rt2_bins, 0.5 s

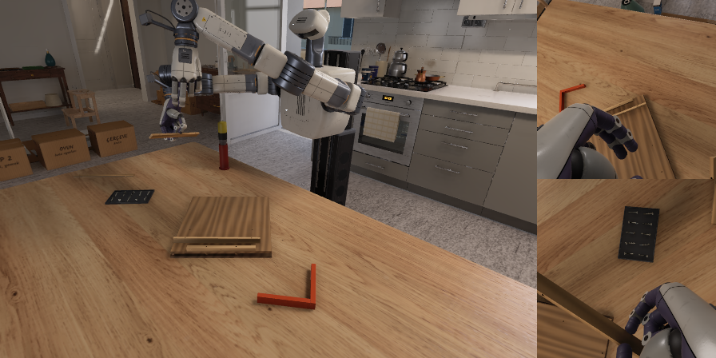R 618 -30 227, -19 76 -62, 52 -46 -72, 4, tips 18 34 106, 18 60 107, 6 45 63, -10 43 56, -22 42 51. L 659 119 388, -3 -40 -92, -37 -85 38, 25, tips 15 -27 124, 24 -67 125, 6 -67 125, -10 -40 66, -21 -39 59. Base. Camera 963 996 564, -52 -74 -43, -82 57 1

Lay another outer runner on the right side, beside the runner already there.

0 131 202 165 141 177 49 255 128 128 128 128 128 128 128 128 128 128 128 128 128 128 128 139 129 104 113 155 186 187 128 128 128 128 128 128 128 128 128 128 128 128 128 128 128 128 128 128
